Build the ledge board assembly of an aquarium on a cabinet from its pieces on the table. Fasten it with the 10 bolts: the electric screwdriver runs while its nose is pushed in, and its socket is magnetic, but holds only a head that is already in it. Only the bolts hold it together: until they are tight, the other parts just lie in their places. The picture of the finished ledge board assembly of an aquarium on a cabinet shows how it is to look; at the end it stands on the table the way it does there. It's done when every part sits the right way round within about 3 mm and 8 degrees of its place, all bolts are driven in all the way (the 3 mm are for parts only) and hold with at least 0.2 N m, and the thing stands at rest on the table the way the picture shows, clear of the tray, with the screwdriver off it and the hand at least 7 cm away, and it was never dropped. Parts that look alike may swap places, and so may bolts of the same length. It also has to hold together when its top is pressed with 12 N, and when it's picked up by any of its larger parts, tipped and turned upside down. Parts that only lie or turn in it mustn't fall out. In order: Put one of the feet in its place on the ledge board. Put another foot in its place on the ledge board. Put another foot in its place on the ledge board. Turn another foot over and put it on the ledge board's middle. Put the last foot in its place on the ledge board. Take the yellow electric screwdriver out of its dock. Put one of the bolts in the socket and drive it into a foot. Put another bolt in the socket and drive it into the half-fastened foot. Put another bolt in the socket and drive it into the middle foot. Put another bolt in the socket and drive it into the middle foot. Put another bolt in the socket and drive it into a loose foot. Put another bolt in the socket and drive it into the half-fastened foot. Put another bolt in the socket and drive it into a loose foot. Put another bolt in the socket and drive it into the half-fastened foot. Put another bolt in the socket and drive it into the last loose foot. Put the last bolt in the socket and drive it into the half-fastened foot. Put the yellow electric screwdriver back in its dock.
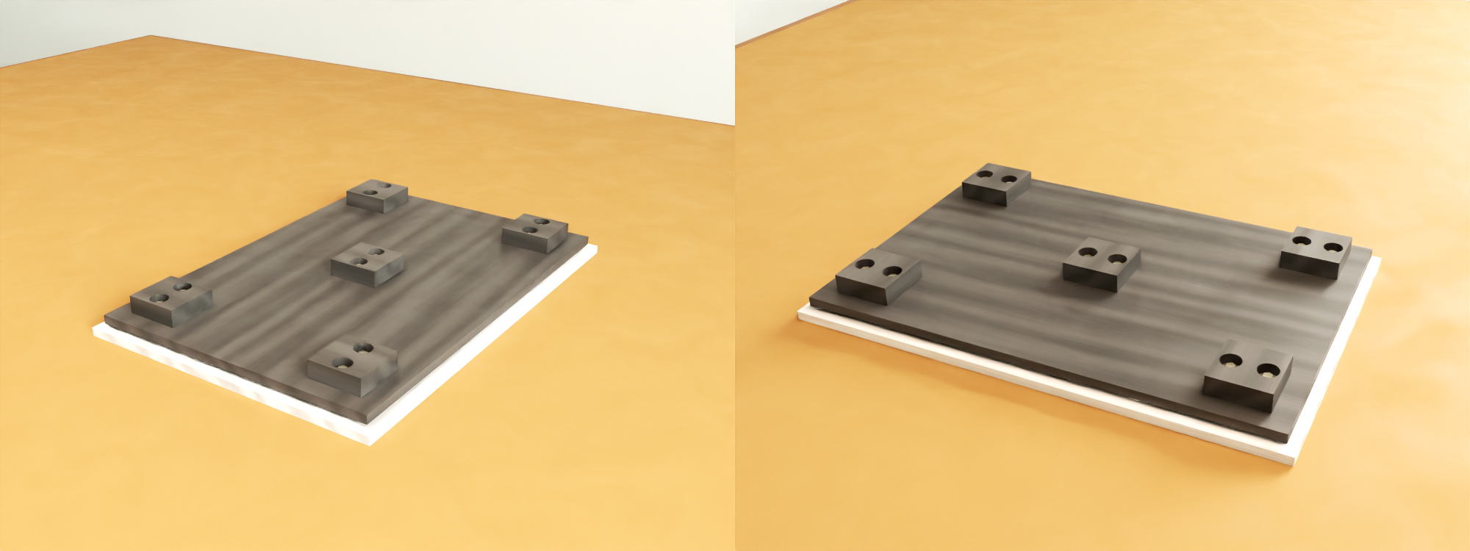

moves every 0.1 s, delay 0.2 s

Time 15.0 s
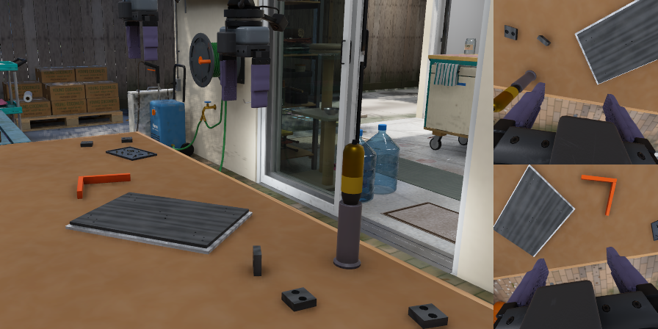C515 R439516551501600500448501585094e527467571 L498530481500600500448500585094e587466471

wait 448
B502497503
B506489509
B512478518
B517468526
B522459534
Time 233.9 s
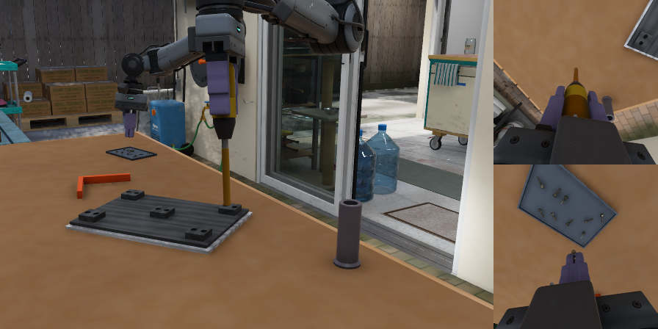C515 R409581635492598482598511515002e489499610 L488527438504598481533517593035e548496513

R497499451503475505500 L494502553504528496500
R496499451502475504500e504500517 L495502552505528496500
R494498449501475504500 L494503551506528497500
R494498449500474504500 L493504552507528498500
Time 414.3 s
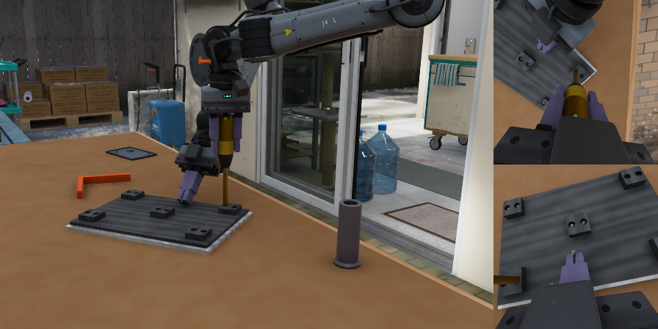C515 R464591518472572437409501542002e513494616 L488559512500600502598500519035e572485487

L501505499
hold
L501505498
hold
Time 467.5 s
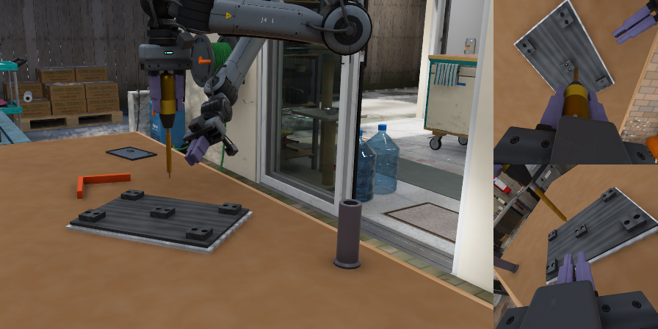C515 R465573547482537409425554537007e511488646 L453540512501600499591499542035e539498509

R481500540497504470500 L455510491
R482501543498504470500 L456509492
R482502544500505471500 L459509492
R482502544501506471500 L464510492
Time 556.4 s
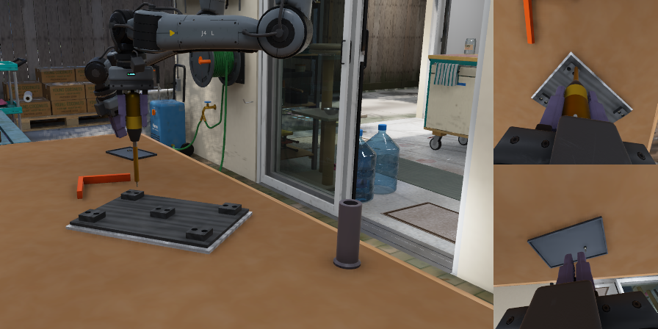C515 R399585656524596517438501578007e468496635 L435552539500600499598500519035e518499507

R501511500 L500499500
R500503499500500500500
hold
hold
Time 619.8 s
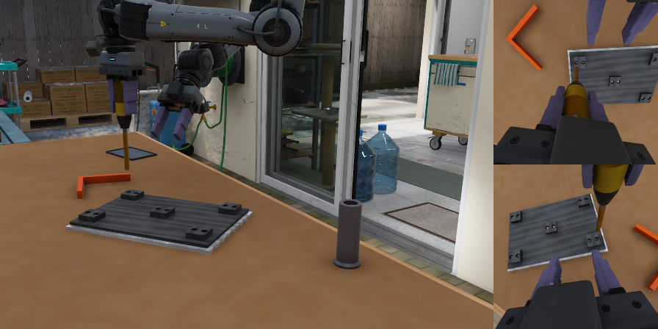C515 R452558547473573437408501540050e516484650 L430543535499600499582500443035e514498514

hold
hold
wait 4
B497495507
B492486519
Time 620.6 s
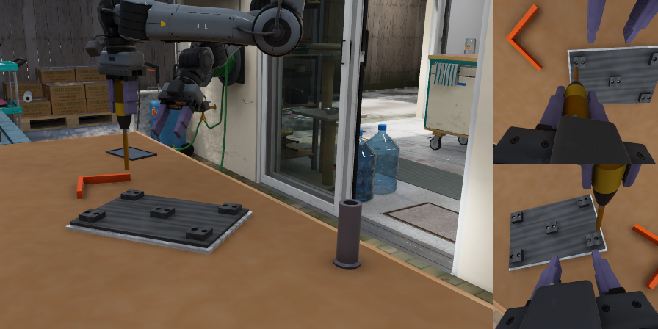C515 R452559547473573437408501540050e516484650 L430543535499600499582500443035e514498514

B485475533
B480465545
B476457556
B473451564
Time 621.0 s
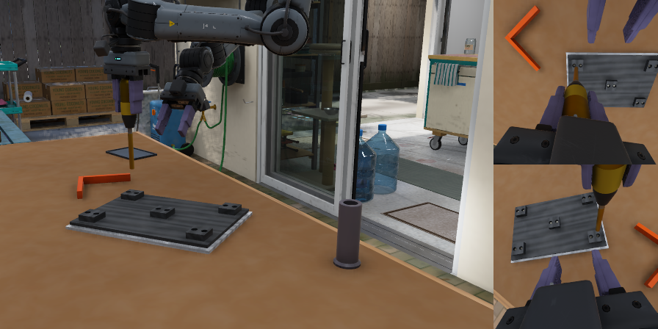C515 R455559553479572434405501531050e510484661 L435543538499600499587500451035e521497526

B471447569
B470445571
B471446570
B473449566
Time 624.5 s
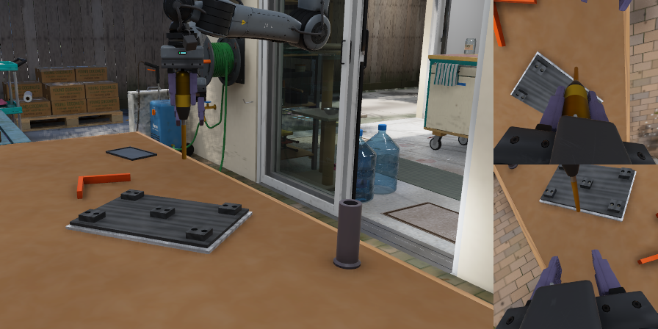C515 R462559584510573432401501487050e465484705 L466540545500600500598500520035e539498592

L535494460500483499500
L533493459500483499500
L532492459499483500500
L533491460499483500500
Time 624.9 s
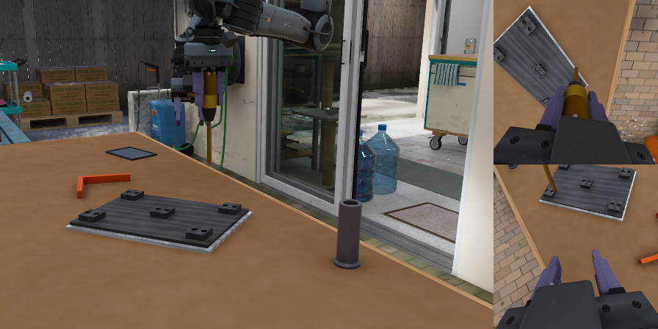C515 R462559584510573432401501487050e465484705 L482538527501600500590500545035e539498591

L533491461500483499500
L532491460500484499500
L532491460499483500500
L532491460499483500500
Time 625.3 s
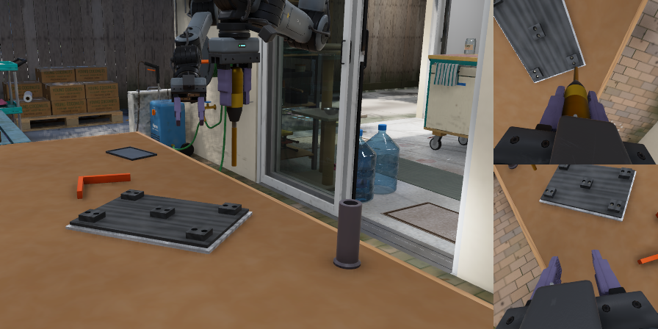C515 R462559584510572432401501487050e465484705 L496534509501600500575499566035e537498584

L534492461500485499500
L535493460500489499500
L535495460499494500500
L535496461
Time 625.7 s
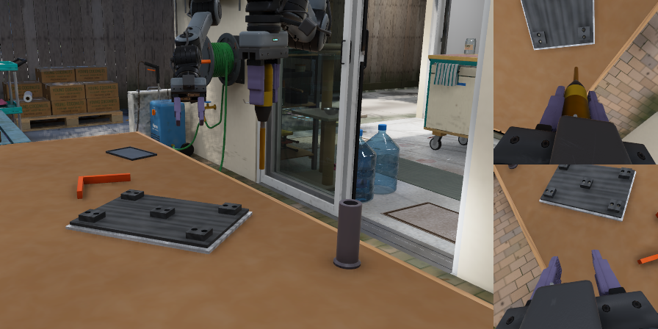C515 R462559584510572432401501487050e465484705 L513531489501600500556499583035e537498573

L535498461
L535499460
L534500462
L529500468
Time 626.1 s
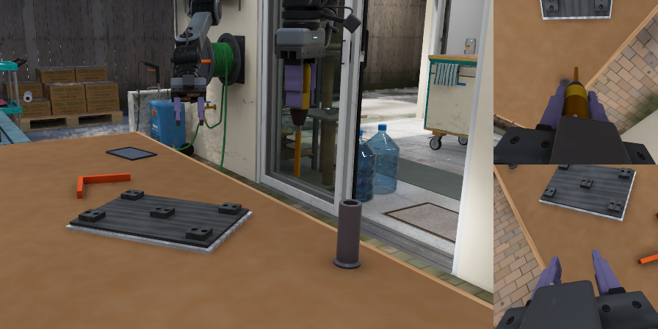C515 R462559584510572432401501487050e465484705 L527531474501600500554500584035e539495558

L522500476
L513499485
L505499493
hold
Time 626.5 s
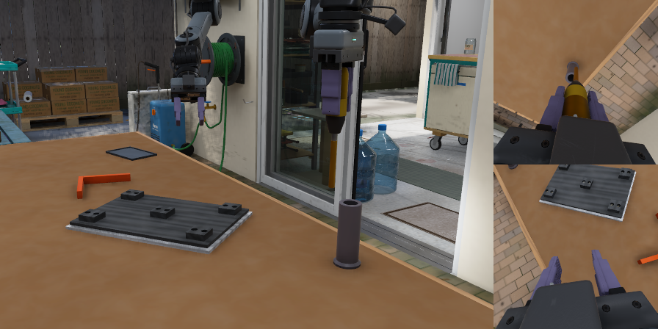C515 R462559584510572432401501487050e465484705 L538531461501600500554500584035e543492549

L500499500
hold
hold
hold
hold
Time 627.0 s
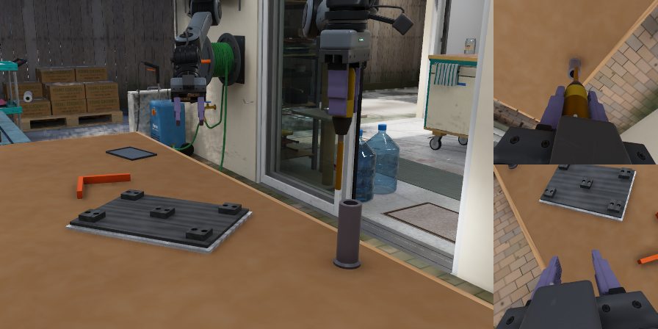C515 R462559584510573432401501487050e465484705 L539531460501600499554500584035e543492549

L500499500
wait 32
L503500498
L509502494
L513507491
L512515491
L509524494
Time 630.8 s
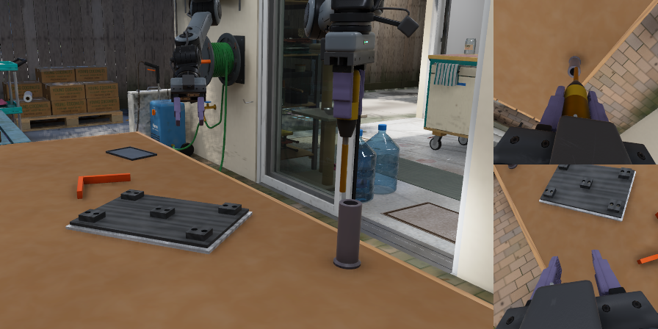C515 R462559584510572432401501487050e465484705 L543534458501600499554500584035e545491547

L504530498
L501534500
L499536500
L499533499
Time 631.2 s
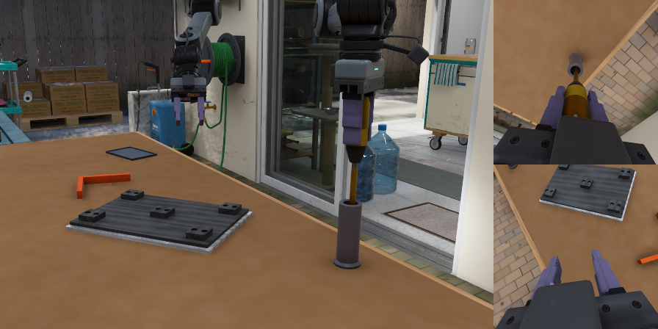C515 R462559584510573432401501487050e465484705 L544546457501600500554500584035e550491546

L499526499
L498518499
L498511499
L499507499
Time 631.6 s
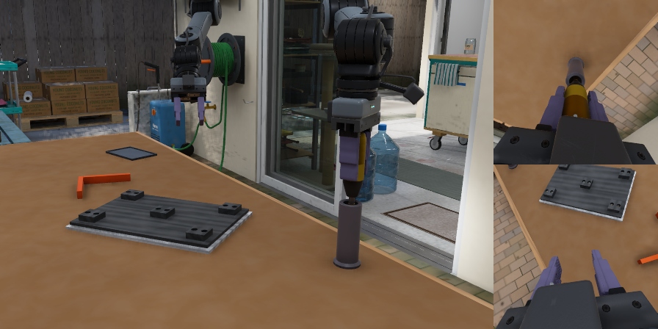C515 R462559584510573432401501487050e465484705 L544559456501600499554500584035e553490545

L501506500
L501504501
hold
L500500500
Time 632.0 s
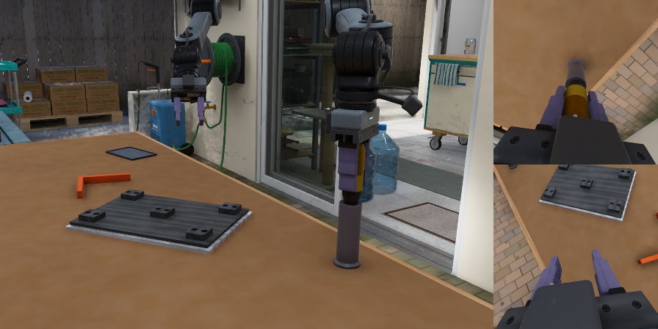C515 R462559584510573432401501487050e465484705 L544562456501600499554500584035e554490544

hold
hold
L501499500
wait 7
L501499500500500499535
L501500500
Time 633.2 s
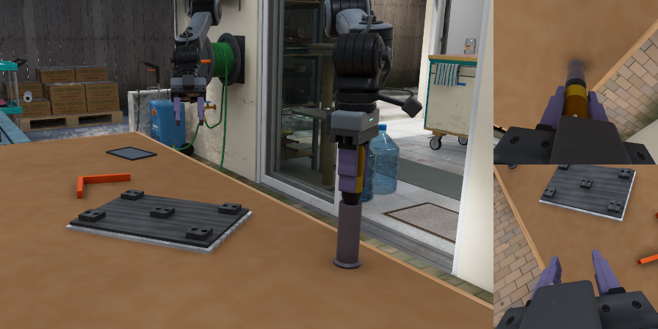C515 R462559584510573432401501487050e465484705 L544562456501600499554500584035e554490544

hold
hold
hold
hold
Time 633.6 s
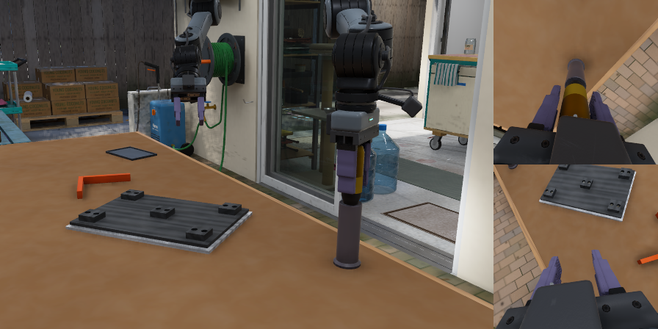C515 R462559584510572432401501487050e465484705 L544562456502600499554500584062e554490544

hold
L500495500
L499488500
L499477500
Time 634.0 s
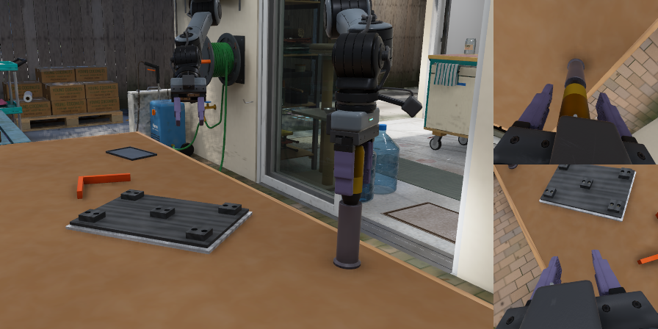C515 R462559584510573432401501487050e465484705 L544561456502600499554500584070e554490544

L499466501
L499459501
L499458500
L499465499
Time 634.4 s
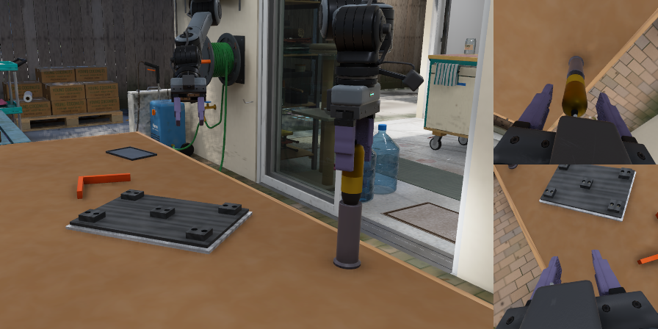C515 R462559584510573432401501487050e465484705 L544547457502600499554500584070e550491546

L500475498
L501485498
hold
hold
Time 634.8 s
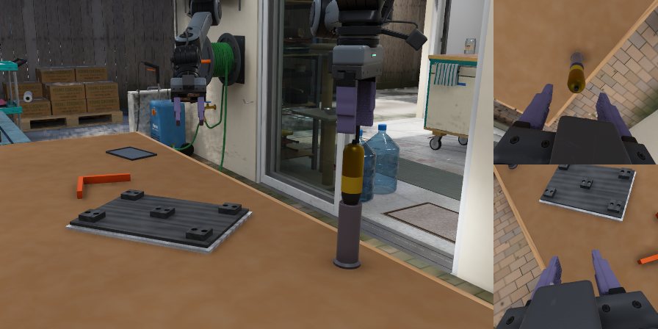C515 R462559584510572432401501487050e465484705 L544535456502600499554500584070e547491545

hold
hold
hold
hold
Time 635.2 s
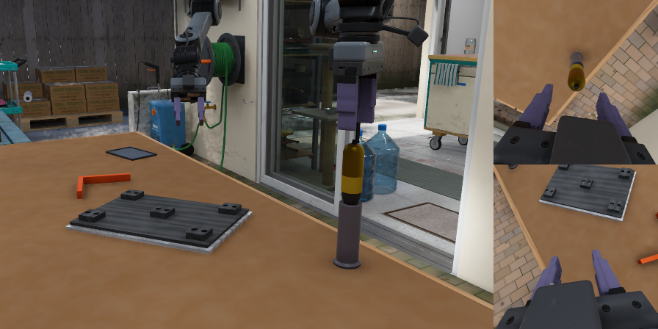C515 R462559584510572432401501487050e465484705 L544535456502600499554500584070e547490545

hold
hold
hold
hold
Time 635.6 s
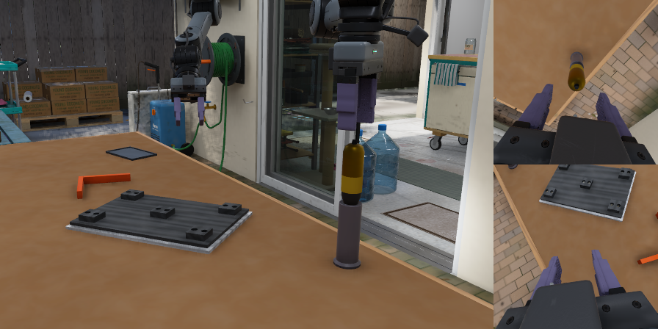C515 R462559584510573432401501487050e465484705 L544535456502600499554500584070e547490545

hold
hold
hold
hold
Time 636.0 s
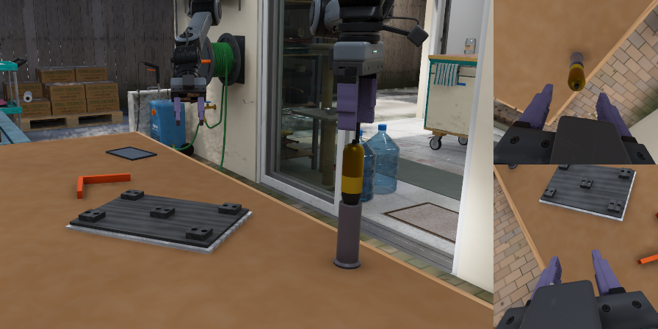C515 R462559584510573432401501487050e465484705 L544535456502600499554500584070e547490545

done
